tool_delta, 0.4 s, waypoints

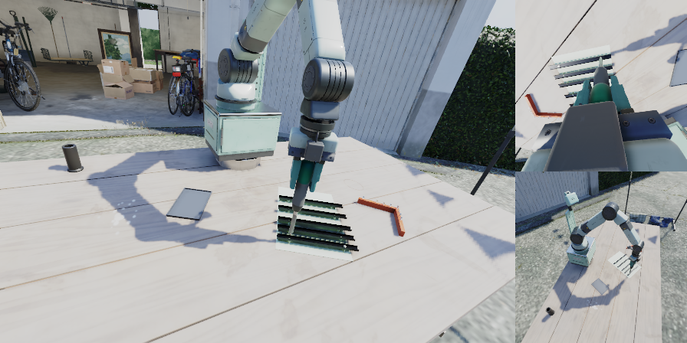R 133 264 459, 0 100 0, -99 0 11, 34. Camera 451, 5 47 88, 99 -11 0

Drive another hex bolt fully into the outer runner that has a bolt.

R500500505500500500466
